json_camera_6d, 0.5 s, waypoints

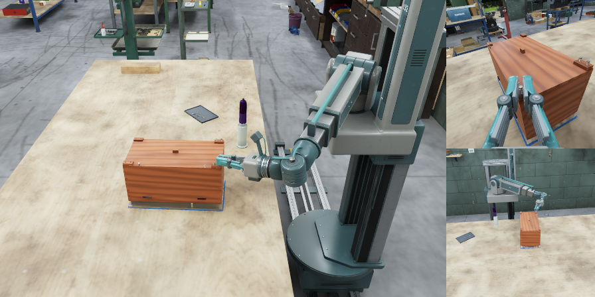R -3 36 1227, -88 -12 45, 46 -42 79, 6. Base. Camera 899, 0 -84 -55
{"arm": {"position": [-0.003, 0.036, 1.227], "rotation": [-0.095, -0.902, -0.422, 0.457, -0.415, 0.786], "gripper": 0.006}, "base": [0.000, 0.000, 0.000]}

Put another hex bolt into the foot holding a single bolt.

{"arm": {"position": [-0.003, 0.040, 1.229], "rotation": [-0.096, -0.902, -0.421, 0.458, -0.416, 0.786], "gripper": 0.000}, "base": [0.000, 0.000, 0.000]}
